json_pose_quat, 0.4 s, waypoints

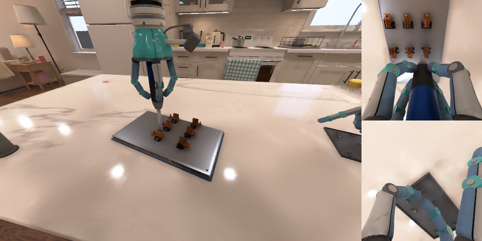R 500 -520 28, 6 -3 -100, -94 35 -7, 6, tips 0 -10 111, 92 0 112, 0 9 111, -96 0 108. L 444 89 152, 0 0 -100, -91 -41 0, 28, tips 0 22 122, 20 0 123, 0 -20 122, -22 0 123. Base. Camera 165 7 262, 83 7 -56, 8 -100 0
{"right": {"position": [0.500, -0.520, 0.028], "rotation": [0.018, -0.570, 0.821, -0.030], "gripper": 0.006, "thumb": [0.000, -0.010, 0.111], "index": [0.092, 0.000, 0.112], "middle": [0.000, 0.009, 0.111], "ring": [-0.096, 0.000, 0.108]}, "left": {"position": [0.444, 0.089, 0.152], "rotation": [0.000, 0.839, -0.544, 0.002], "gripper": 0.028, "thumb": [0.000, 0.022, 0.122], "index": [0.020, 0.000, 0.123], "middle": [0.000, -0.020, 0.122], "ring": [-0.022, 0.000, 0.123]}, "base": [0.000, 0.000, 0.000]}

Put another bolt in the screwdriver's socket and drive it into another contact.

{"right": {"position": [0.500, -0.521, 0.004], "rotation": [0.030, -0.564, 0.824, -0.048], "index": [0.096, 0.000, 0.109], "middle": [0.000, 0.010, 0.110], "ring": [-0.096, 0.000, 0.109]}, "left": {"position": [0.443, 0.090, 0.146], "rotation": [0.001, 0.839, -0.544, 0.000], "gripper": 0.009, "thumb": [0.000, -0.009, 0.101], "index": [-0.022, 0.000, 0.087], "middle": [0.000, 0.021, 0.088], "ring": [0.020, 0.000, 0.088]}}
